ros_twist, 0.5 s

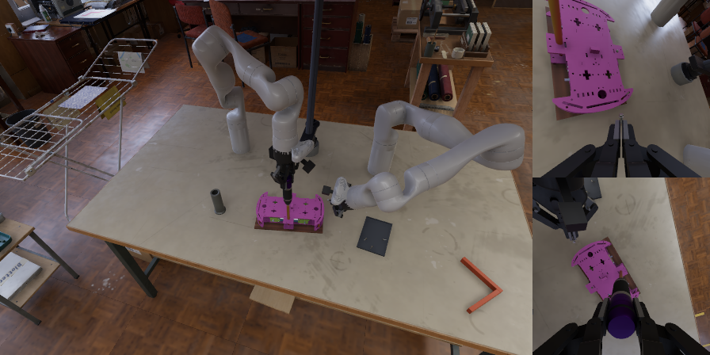R 469 35 1017, 0 0 -100, 94 -33 0, 31. L 391 188 872, -46 -46 -76, -87 7 49, 2. Camera 1136 250 1712, -66 -28 -69, -32 94 -8

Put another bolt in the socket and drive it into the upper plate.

right_twist: {linear: {x: -0.001, y: 0.001, z: -0.001}, angular: {x: 0.00, y: 0.00, z: 0.00}}
right_gripper: {position: 0.015}
left_twist: {linear: {x: -0.027, y: -0.072, z: 0.012}, angular: {x: -0.90, y: 0.05, z: -0.44}}
left_gripper: {position: 0.000}
